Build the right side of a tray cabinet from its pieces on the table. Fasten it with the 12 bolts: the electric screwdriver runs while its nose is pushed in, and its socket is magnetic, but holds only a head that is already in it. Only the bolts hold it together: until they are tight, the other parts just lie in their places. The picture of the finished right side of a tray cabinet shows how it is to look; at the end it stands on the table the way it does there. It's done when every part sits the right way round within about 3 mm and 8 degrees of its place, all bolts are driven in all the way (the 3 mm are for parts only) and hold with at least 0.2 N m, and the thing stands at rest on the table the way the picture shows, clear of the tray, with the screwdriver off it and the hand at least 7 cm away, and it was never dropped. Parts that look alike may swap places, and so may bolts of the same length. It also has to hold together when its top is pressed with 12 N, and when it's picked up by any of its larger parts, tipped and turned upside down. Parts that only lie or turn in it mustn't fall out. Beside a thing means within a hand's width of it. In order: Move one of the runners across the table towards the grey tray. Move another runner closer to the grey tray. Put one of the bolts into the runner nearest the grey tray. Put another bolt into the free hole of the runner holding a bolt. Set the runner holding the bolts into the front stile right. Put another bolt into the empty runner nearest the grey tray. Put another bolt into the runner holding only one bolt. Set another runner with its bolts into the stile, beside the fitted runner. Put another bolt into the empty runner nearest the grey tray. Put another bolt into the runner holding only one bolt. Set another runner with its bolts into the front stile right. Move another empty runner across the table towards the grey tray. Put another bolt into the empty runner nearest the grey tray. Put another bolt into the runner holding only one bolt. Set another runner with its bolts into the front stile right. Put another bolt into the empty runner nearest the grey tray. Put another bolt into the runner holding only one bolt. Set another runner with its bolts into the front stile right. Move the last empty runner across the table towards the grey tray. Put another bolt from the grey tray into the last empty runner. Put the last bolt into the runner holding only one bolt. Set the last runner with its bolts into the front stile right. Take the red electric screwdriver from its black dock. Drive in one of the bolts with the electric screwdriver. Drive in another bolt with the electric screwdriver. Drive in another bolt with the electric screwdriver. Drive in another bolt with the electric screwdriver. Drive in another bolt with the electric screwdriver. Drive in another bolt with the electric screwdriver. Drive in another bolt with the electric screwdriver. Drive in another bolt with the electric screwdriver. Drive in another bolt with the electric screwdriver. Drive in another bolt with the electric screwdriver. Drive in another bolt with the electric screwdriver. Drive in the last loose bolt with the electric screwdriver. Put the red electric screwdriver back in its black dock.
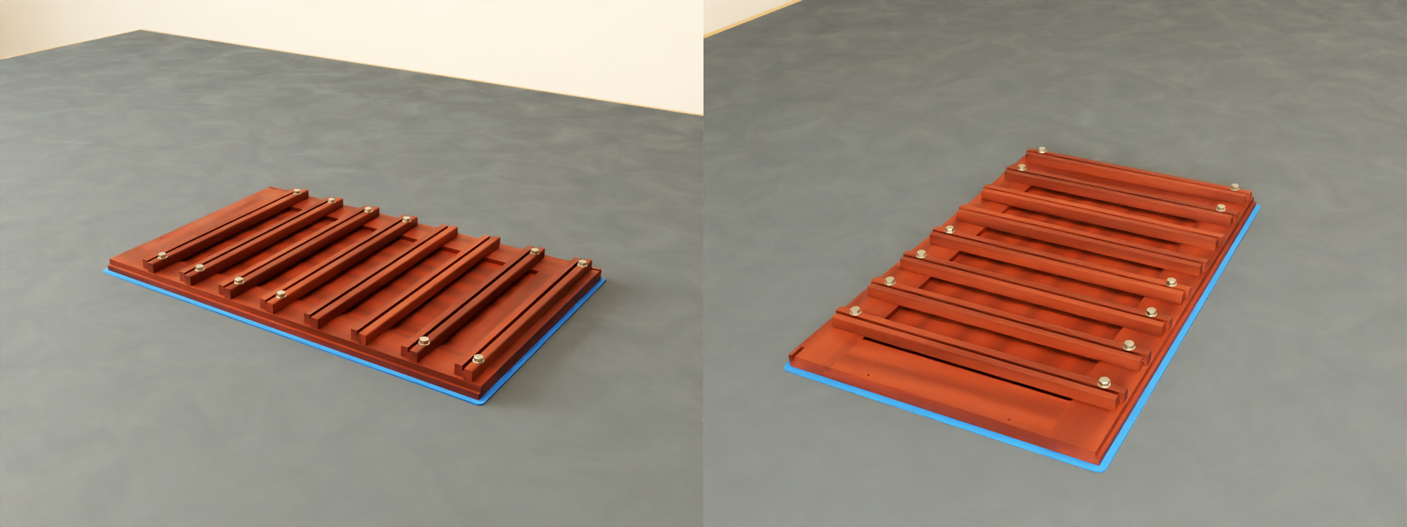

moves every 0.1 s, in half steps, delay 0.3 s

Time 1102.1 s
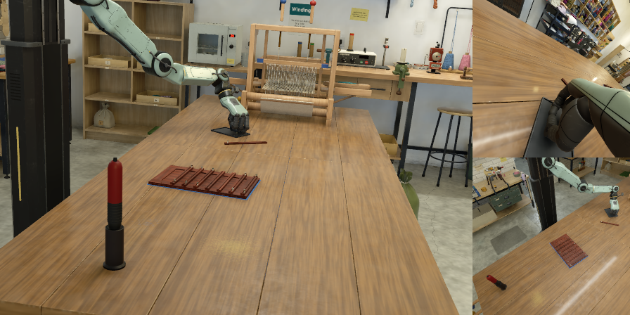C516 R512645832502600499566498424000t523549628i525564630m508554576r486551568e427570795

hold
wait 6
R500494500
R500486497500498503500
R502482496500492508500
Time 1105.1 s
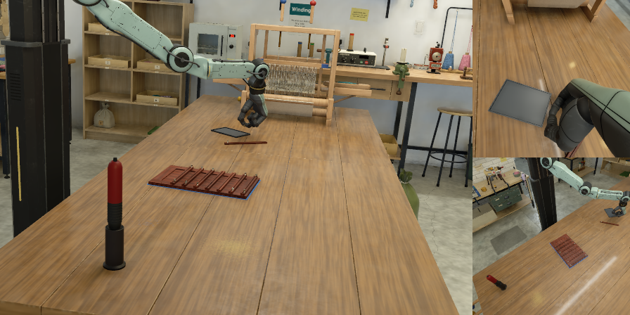C516 R517634818449585486564548560000t522549628i525564630m508554576r486551568e449561773

R513524476530462477500
R512526478529464475500
R510526482526470475500
R507526487519478482500
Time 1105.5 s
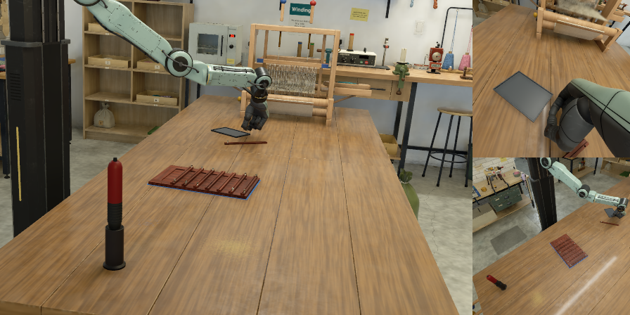C516 R520639813466594495542520589000t522549628i525564630m508554576r486551568e449566763

R504528493510490490500
R503520497t501503499i501498499
R500510497500500500500t500501500i500499500
Rt500499500i500501500
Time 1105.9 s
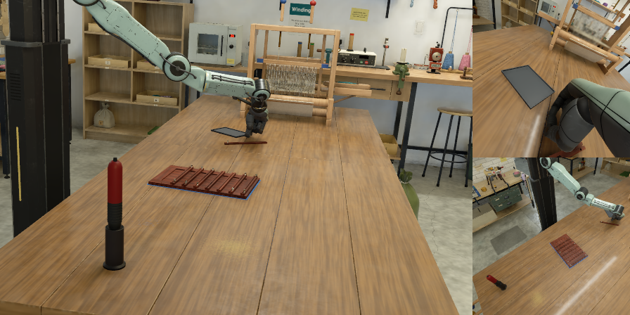C516 R523644811480598504528502596000t522549628i525564630m508554576r486551568e449567759

R500500500
Rt500498500i500502500
Rt500496500i499504500m500499504r500499503
Rt500495500i499505500m500499507r500498506
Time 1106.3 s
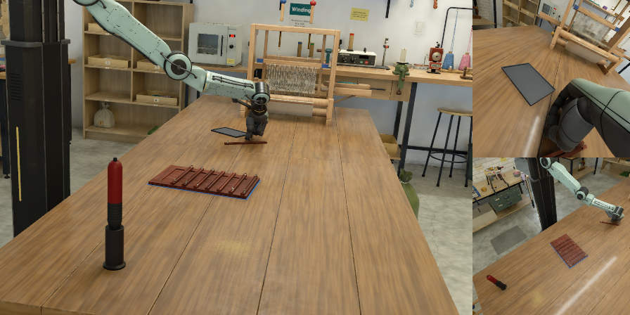C516 R523646810480598504528502596000t522548628i525564630m508554576r486551568e450566759

Rm500500507r500499506
Rm500500504r500499507
Rm500500503r500499506
Rm500500503
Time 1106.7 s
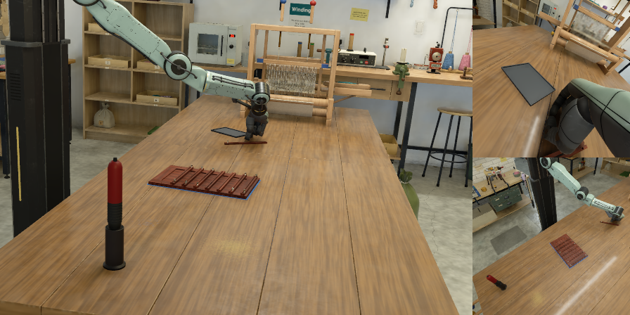C516 R523646810480598504528502596000t522544628i524569630m508553581r487550572e450566759

Rr500499503
Rm500500503
R503498500m500500503
R504496499
